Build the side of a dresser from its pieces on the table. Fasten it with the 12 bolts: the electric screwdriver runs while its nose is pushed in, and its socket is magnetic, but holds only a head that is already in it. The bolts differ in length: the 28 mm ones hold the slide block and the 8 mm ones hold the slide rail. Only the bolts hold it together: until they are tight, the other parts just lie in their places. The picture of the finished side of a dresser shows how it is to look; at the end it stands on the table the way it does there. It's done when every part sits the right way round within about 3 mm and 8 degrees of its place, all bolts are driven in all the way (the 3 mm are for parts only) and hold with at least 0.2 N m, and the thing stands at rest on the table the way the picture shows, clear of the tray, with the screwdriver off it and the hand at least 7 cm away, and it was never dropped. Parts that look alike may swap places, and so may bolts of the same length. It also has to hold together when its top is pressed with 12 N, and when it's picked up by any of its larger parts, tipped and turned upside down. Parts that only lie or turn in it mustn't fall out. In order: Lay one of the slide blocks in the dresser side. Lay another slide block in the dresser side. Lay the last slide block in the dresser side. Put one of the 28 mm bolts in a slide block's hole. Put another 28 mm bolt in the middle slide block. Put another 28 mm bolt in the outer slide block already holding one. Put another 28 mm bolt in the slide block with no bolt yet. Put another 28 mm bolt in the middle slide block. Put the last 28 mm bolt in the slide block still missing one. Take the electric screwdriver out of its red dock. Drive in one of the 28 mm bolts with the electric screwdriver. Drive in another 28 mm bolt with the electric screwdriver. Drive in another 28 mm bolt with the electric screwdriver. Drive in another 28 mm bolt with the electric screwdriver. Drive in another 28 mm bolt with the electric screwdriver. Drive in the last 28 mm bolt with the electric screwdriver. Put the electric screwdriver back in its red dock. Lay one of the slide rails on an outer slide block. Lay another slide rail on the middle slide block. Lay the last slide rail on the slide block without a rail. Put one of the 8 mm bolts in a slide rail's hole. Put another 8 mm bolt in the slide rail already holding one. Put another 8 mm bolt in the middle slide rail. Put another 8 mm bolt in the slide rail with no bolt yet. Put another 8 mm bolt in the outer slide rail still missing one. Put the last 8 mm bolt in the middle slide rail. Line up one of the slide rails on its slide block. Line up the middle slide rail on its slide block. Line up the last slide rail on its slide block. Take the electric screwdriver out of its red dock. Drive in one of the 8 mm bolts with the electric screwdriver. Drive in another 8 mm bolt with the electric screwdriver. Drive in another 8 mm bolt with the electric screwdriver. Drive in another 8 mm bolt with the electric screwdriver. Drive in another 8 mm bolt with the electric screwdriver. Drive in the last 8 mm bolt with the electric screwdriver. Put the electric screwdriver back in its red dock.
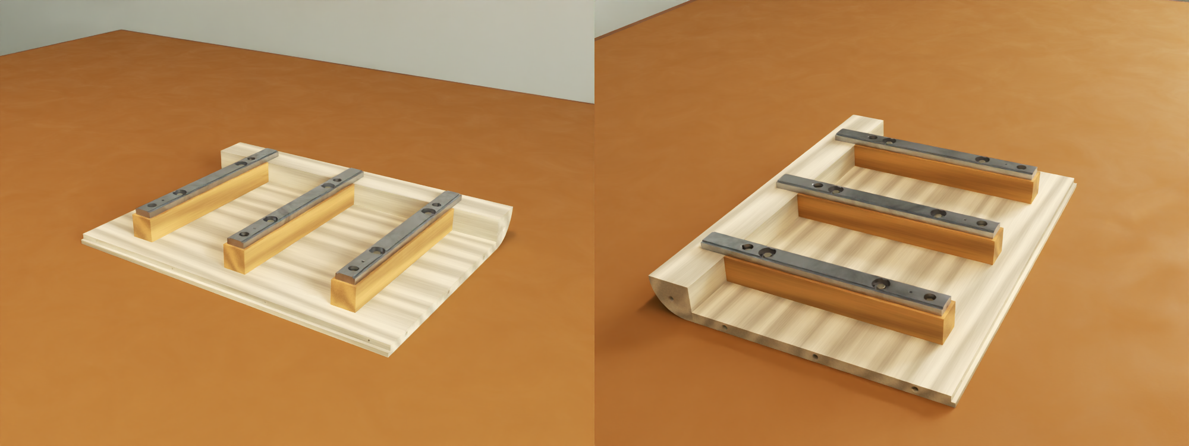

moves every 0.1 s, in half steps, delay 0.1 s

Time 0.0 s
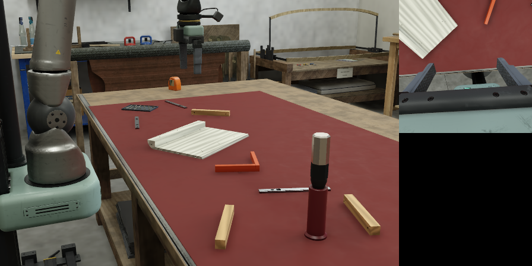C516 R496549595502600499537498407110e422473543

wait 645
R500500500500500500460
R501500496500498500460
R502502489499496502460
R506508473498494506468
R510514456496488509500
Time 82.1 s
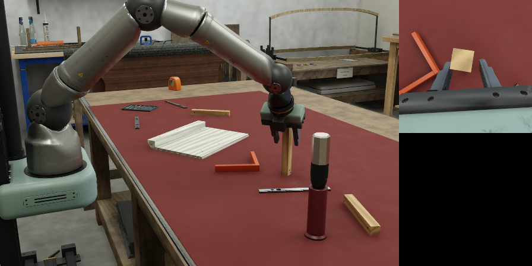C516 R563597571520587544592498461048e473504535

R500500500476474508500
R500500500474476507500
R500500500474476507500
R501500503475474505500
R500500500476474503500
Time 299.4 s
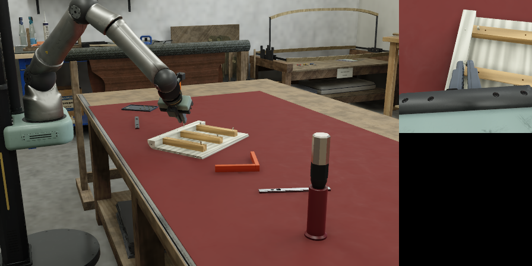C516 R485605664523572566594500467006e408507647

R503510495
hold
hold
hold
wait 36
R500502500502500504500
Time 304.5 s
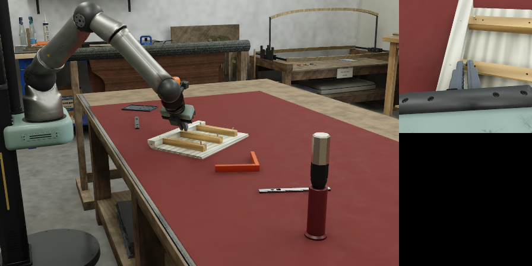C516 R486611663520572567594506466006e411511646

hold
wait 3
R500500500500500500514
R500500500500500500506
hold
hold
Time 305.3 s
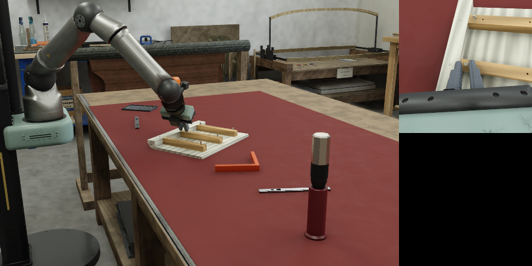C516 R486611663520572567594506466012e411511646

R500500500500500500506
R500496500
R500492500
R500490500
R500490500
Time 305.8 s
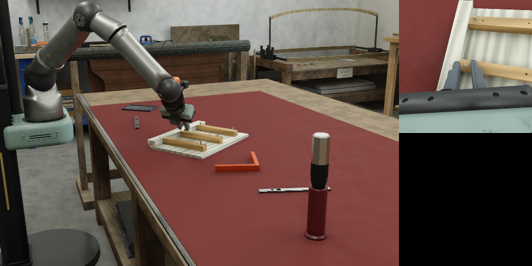C516 R486610663520572567594506466018e411511646

hold
hold
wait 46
R500498500
R500496500
R496488499499500502500
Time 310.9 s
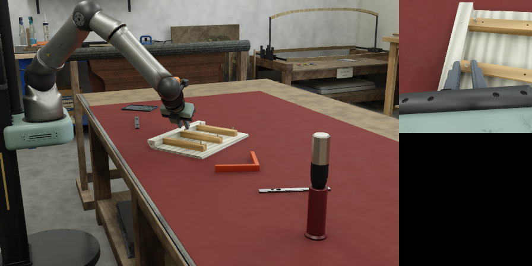C516 R486609663520572567594506466018e411510646

R491480496494500501500
R483474493490500501500
R475470491486502503494
R472474488483502503500
R472480488483502503500
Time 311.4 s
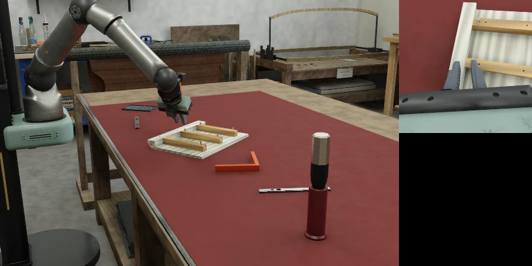C516 R481603661519578560593504465012e405501651

R477488492486502503500
R486496496492502502500
hold
hold
R500500500
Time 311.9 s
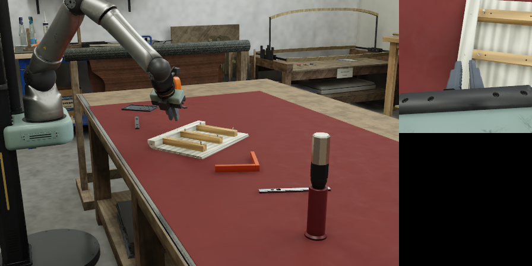C516 R477601660519583553593503463012e403497655

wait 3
B500495500
B500485500
B499473500
B499462500
B500452500
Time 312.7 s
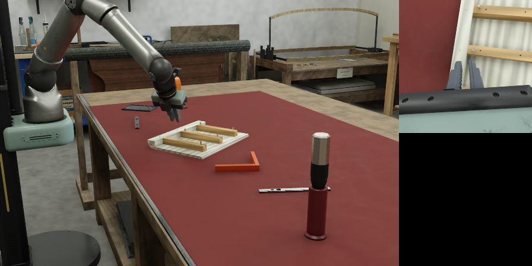C516 R480601652519583553593503463012e406497645

B500445500
B500439500
B499437500
B499437500
B500438500
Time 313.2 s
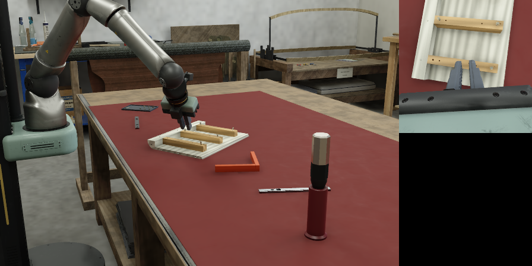C516 R491601622519583553593503463012e418497614

B500443500
B499450500
B499458500
B500468500
B500480500
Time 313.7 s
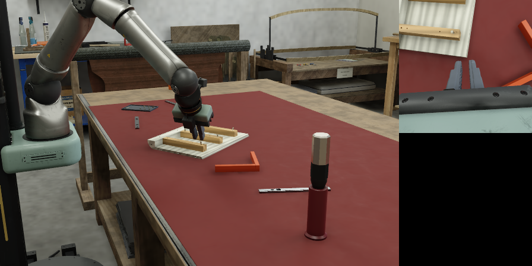C516 R501601596519582553593503463012e427498589

B500492500
hold
hold
hold
hold
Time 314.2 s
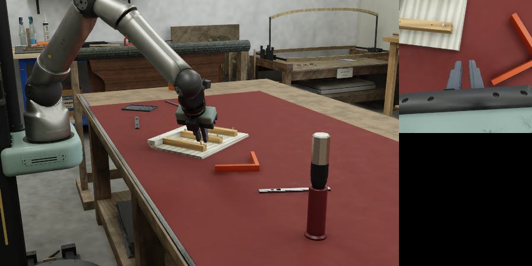C516 R503601593519583553593503463012e428497588

hold
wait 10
R498498503
R496496509
R492488523
R482480541497500501500
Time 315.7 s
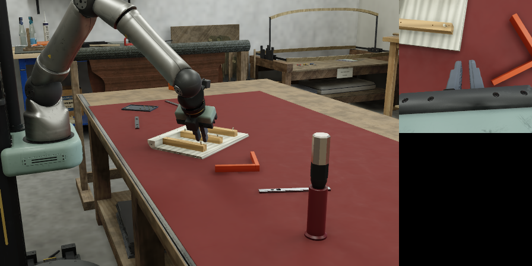C516 R502600594519583553593503463012e427496589

R473474559
R463470577497500501500
R460472586497500501500
R457476594497500501500
R456482595496502502500
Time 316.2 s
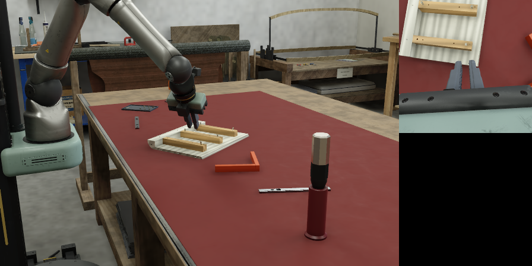C516 R493593614519584551593502463012e417485601

R456486595
R457490597497500501500
R457494597497500501500
R456494598496500502500
R457494597496500502500
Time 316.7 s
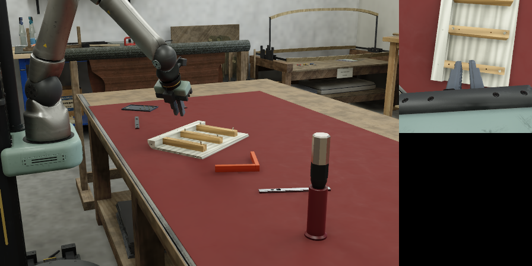C516 R481590640518586548592502462012e406478614

R457494597497500501500
R456496595497500501500
R457498594497500501500
R456498595497500501500
R455500597496500502500
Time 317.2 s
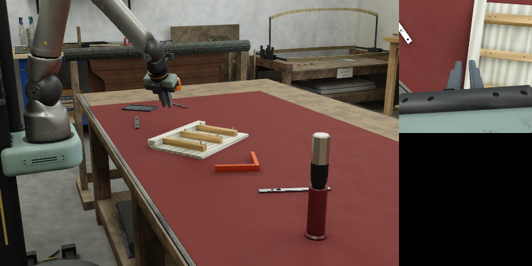C516 R469589667518588545592501461012e398475624

R455502597494500501500
R455504597
R456506595497500501500
R456508595
R456506595497502501500
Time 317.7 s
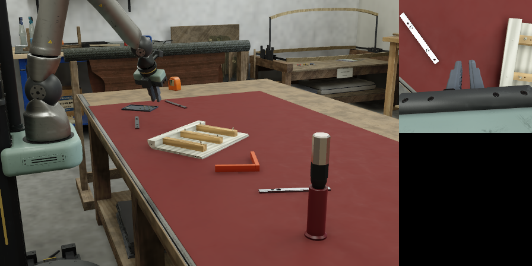C516 R457591693517590541592500461012e397475631

R456508595497502501500
R456510598497500501500
R456512598496500502500
R456512598496502502500
R456514598497502501500
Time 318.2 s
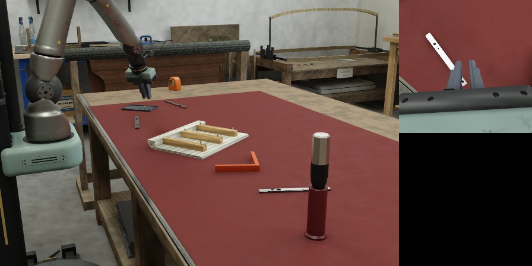C516 R445593720516591538592500461012e400478645

R455514597497502501500
R454514594497500501500
R455516593497500501500
R455518593497502501500
R456520595497502501500
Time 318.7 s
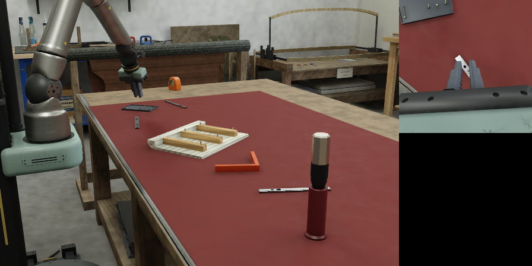C516 R433598746516593534592499460012e398484665

R456524595497500501500
R456526595497500501500
R458530592497500501500
R459534590497500501500
R462538585497500501500
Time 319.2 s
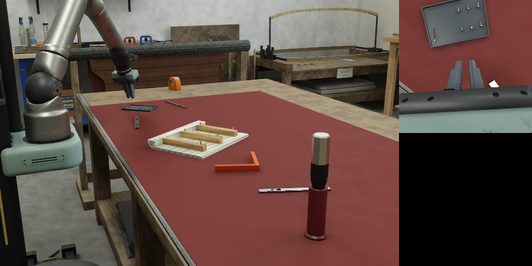C516 R421605772516594531591498459012e394496686

R466542576
R475542560500502500500
R482536541
R488524526500500500500
R495514511
